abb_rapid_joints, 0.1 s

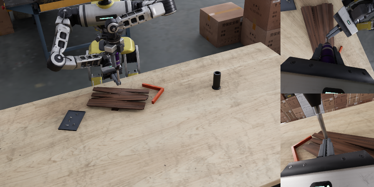R joints 66 15 -122 124 -26 -97 -73, 371 30 82, 91 34 -23, 35 -94 0, 2. L joints 115 21 -104 105 112 -80 -45, 381 34 211, 0 0 -100, -82 57 0, 33. Torso joints 352. Base. Camera 1942 86 1139, -81 3 -59, 9 99 -7
T_ROB_R: MoveAbsJ [65.5,15.0,-121.6,123.8,-26.1,-97.1,-73.4], vmax, fine, tool0;
T_ROB_R: g_MoveTo 1.8;
T_ROB_L: MoveAbsJ [115.3,21.0,-104.2,105.2,111.7,-79.8,-45.0], vmax, fine, tool0;
T_ROB_L: g_MoveTo 33.4;
Set_torso [351.9];
Set_base [0.0,0.0,0.0];

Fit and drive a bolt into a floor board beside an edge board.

T_ROB_R: MoveAbsJ [65.5,14.7,-121.4,123.7,-26.3,-97.4,-73.6], vmax, fine, tool0;
T_ROB_R: g_MoveTo 0.0;
T_ROB_L: MoveAbsJ [115.2,20.8,-104.3,105.2,111.7,-79.9,-45.0], vmax, fine, tool0;
T_ROB_L: g_MoveTo 15.3;
